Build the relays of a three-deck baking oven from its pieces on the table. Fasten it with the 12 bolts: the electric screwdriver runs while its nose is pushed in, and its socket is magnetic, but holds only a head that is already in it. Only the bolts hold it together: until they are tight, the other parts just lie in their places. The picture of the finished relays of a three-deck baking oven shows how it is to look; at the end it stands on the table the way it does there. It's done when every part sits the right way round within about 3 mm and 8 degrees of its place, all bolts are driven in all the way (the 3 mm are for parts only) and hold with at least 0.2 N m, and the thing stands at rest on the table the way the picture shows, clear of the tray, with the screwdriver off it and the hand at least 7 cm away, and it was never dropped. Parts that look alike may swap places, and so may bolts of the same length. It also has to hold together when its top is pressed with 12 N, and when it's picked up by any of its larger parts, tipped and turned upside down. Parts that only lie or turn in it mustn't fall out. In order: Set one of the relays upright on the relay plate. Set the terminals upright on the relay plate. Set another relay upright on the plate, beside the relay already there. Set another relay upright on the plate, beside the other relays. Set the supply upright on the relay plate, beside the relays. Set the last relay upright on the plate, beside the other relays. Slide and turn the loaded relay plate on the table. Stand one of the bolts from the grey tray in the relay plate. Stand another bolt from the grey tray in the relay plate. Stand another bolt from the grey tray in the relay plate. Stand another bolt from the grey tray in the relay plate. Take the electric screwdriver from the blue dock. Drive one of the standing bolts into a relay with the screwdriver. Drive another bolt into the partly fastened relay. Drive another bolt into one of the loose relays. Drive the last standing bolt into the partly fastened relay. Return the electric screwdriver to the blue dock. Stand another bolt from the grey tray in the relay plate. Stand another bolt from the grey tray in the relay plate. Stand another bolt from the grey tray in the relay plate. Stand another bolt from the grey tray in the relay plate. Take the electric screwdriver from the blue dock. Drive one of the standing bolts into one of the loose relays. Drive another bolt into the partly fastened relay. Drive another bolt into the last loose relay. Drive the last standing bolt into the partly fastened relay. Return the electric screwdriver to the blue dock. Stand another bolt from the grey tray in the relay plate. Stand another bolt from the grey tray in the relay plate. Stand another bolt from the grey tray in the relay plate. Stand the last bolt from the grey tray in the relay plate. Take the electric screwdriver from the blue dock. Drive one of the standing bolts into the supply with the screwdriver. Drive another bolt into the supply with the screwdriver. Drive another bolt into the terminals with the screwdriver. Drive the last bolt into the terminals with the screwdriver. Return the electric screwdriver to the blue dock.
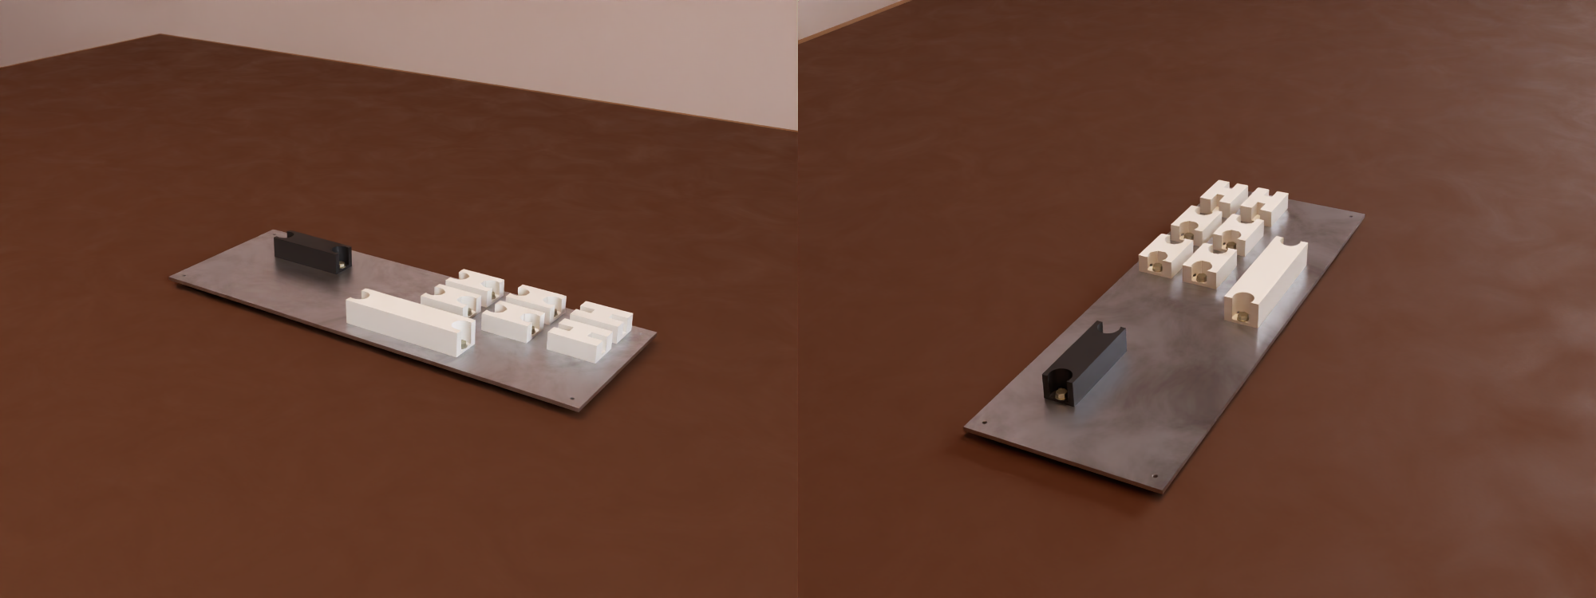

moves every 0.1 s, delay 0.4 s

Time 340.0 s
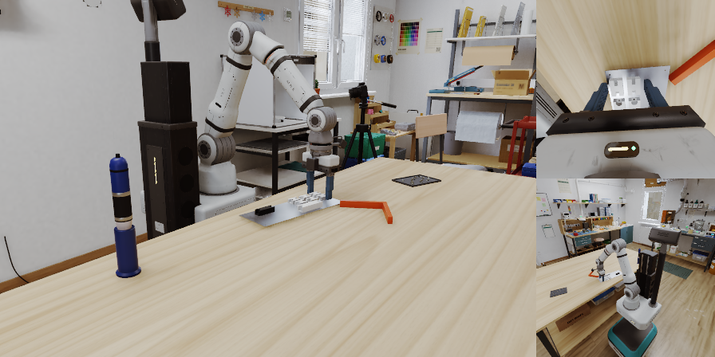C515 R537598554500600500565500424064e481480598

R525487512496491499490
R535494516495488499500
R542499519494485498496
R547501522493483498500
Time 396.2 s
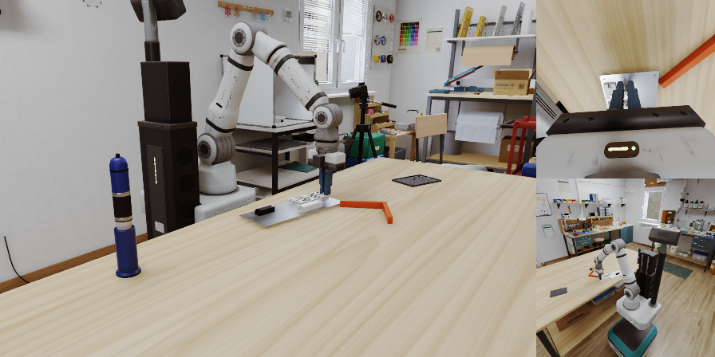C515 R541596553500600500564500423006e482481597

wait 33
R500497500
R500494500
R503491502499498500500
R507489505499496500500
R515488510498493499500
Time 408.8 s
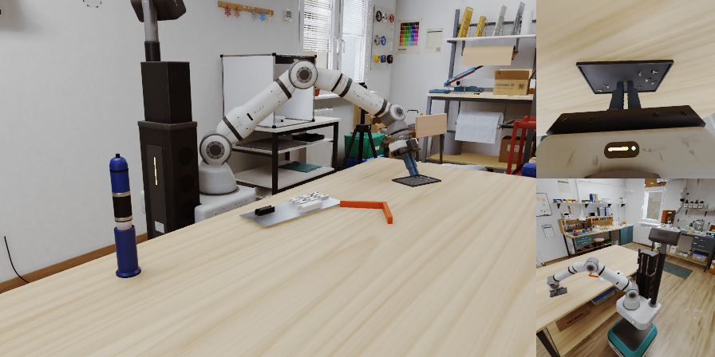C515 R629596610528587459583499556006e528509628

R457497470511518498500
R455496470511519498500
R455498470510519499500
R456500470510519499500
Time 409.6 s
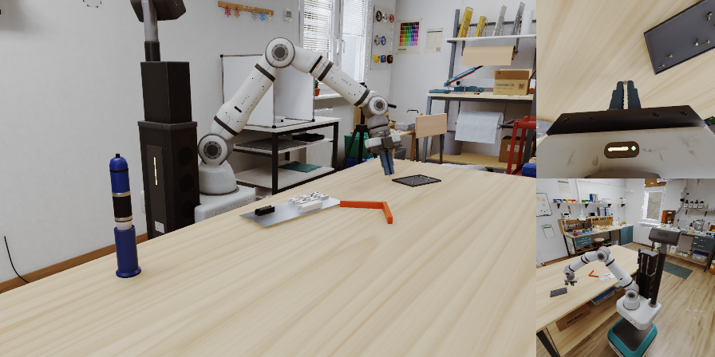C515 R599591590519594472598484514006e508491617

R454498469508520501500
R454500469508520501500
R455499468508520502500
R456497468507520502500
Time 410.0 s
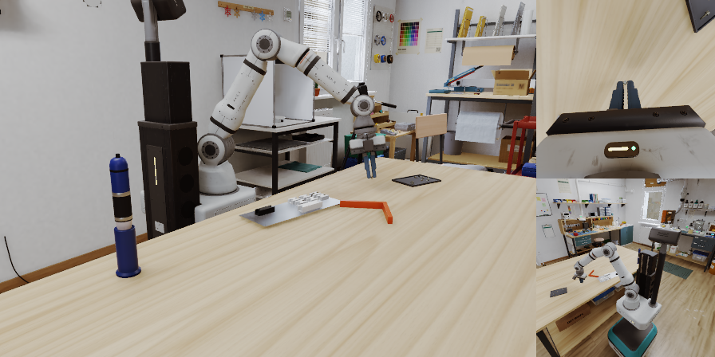C515 R580590578514597481597483483006e497485610

R458498470507520503500
R459499471507519503500
R461501473506518503500
R464502476505517503500
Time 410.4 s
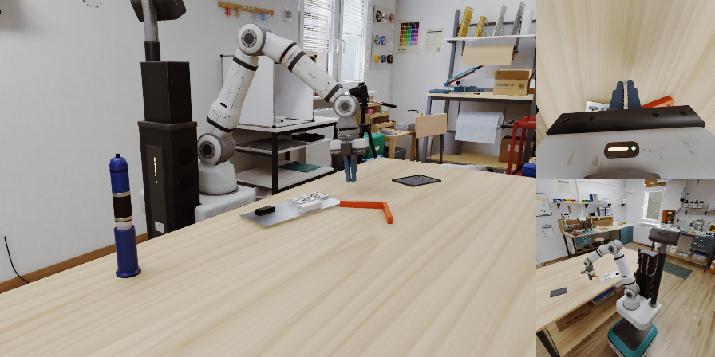C515 R561590565508599489588488454006e487481605

R471504481503513503500
R479505487502509503500
R488506494
R495506498
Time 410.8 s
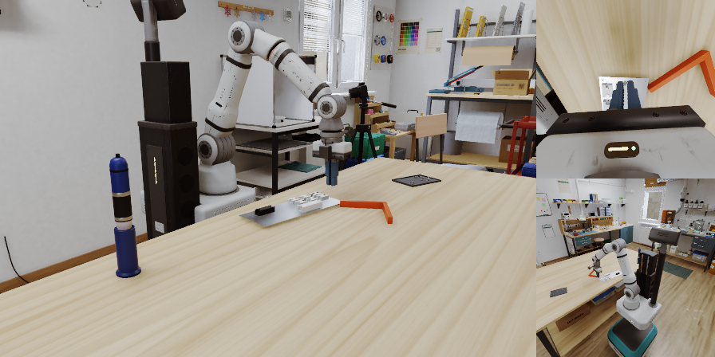C515 R544590553503600497572496431006e481479601

R499503500500500500500
R500501500
hold
hold
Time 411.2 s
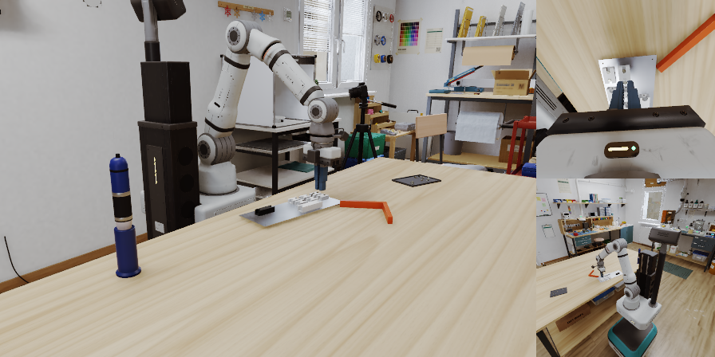C515 R536592548500600500564500423006e479479598

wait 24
R500501500
R500502500
R500504500
R500506500
R500507500
R500506500
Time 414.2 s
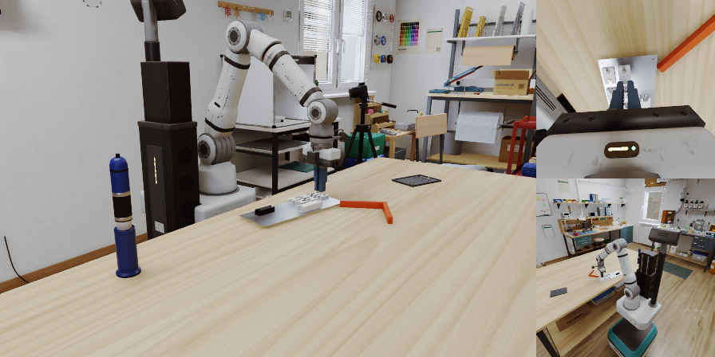C515 R536593548500600500564500423006e479479598

R501504500
R501503501
hold
R500500500500500500515
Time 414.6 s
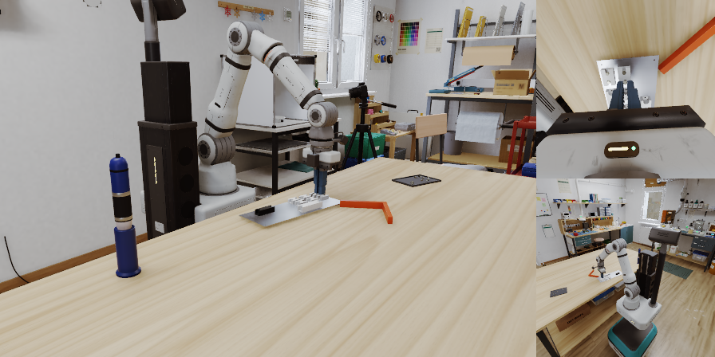C515 R536595548500600500564500423006e480480597

R500499500500501500505
hold
R500500500500500500500
hold
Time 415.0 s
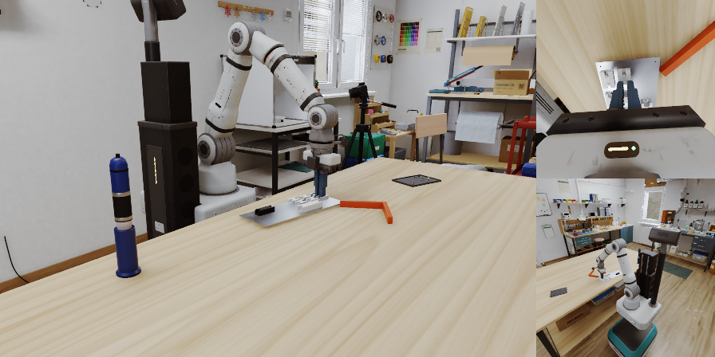C515 R536596549500600500564500423006e481480596

hold
hold
hold
hold
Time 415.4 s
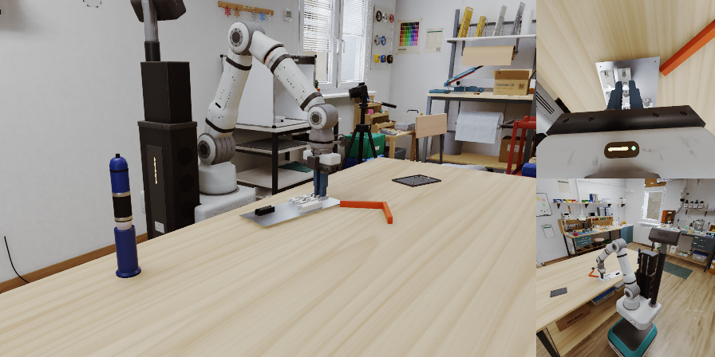C515 R536596549500600500564500423011e481480596

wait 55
R500498500
R500493500
R500487500
R500483501
R500482501
R500483500
R499487500
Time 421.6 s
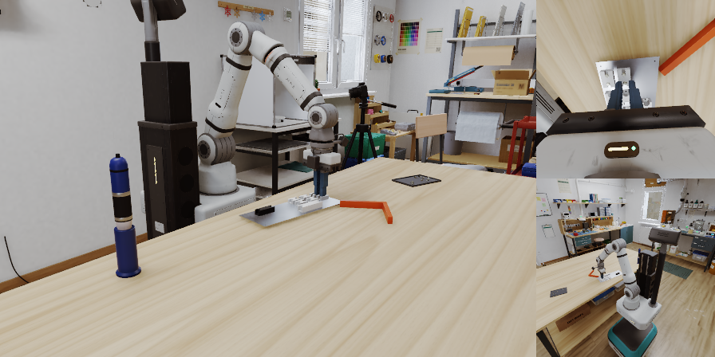C515 R536595548500600500564500423011e480480597

R499494500
R500498500
hold
R500500500
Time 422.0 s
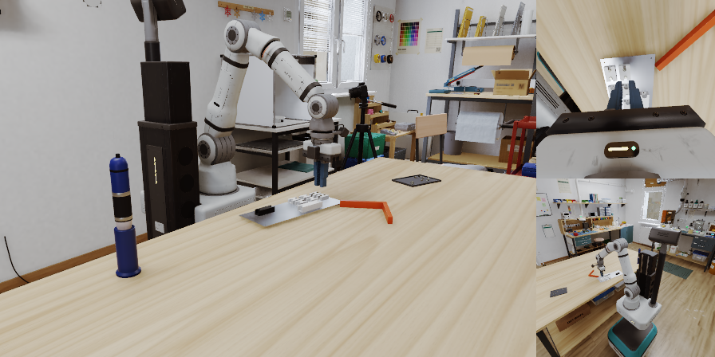C515 R536588549500600500564500423011e477478599

hold
hold
B498500500
B492500500
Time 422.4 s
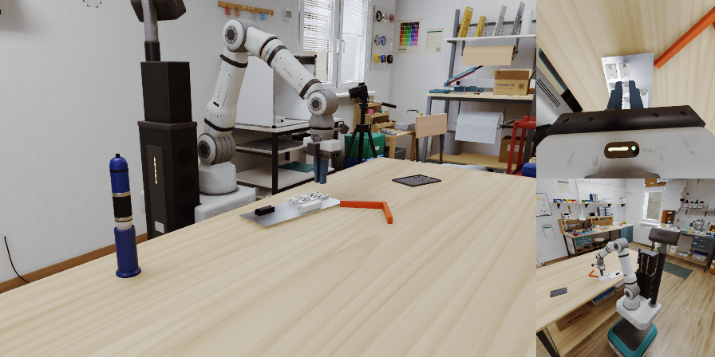C515 R536586549500600500564500423011e476478600

B485500500
B478500499
B471500499
R499500499 B464500499
B459500498
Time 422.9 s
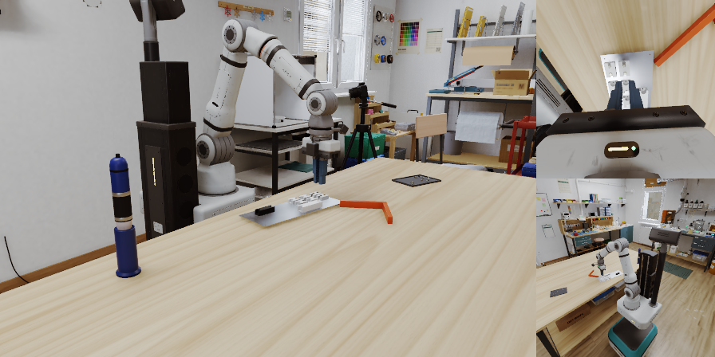C515 R535586547500600500564500423011e476478599

B454500498
B449500498
R499499499 B446500497
B444500497
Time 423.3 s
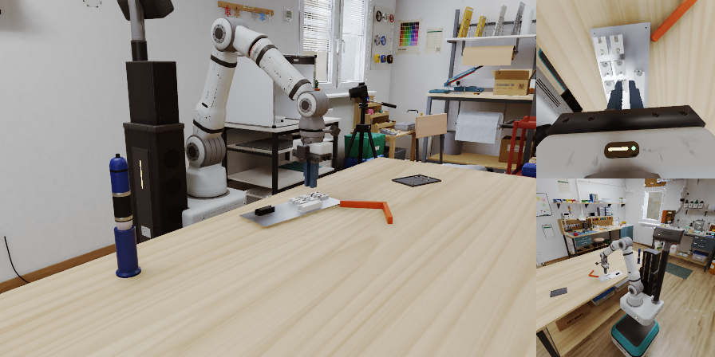C515 R526586537500600500564500423011e468478590

R500500499 B443501496
R499500499500501500500 B443501496
B444501497
R500500501500500500500 B445501497
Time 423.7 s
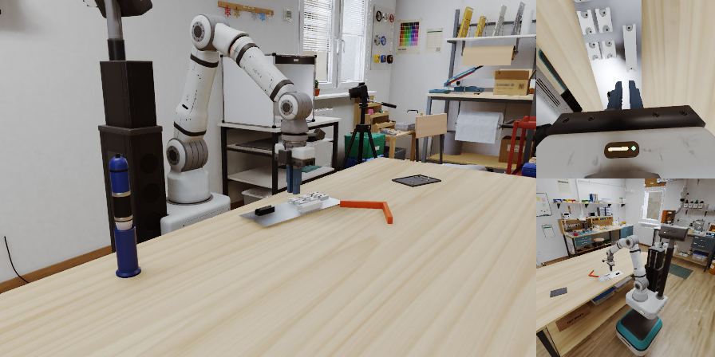C515 R513586520500600500564500423011e455478574

B448501497
R501500501 B452501498
R501500503 B457501500
R501500503 B463502501
